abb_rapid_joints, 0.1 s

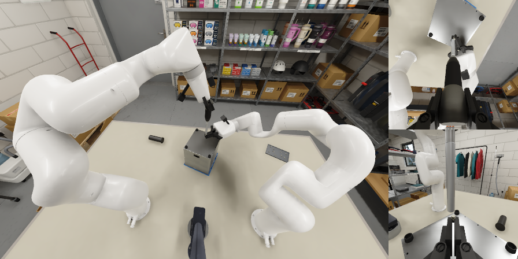R joints -47 41 67 121 51 75 -129, 408 -22 1012, -50 86 -3, 86 50 0, 3. L joints 3 -15 27 97 26 80 127, 393 -3 1233, 6 -42 -91, 99 14 1, 34. Camera -81 9 1568, 68 8 -73, 11 -99 0
T_ROB_R: MoveAbsJ [-47.3,40.8,66.5,120.9,50.5,74.8,-128.9], vmax, fine, tool0;
T_ROB_R: g_MoveTo 2.6;
T_ROB_L: MoveAbsJ [3.3,-14.9,26.8,97.2,26.4,80.4,127.4], vmax, fine, tool0;
T_ROB_L: g_MoveTo 33.7;

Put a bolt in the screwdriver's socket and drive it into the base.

T_ROB_R: g_MoveTo 3.4;
T_ROB_L: MoveAbsJ [3.4,-15.4,26.8,98.4,26.7,79.6,127.1], vmax, fine, tool0;
T_ROB_L: g_MoveTo 19.8;
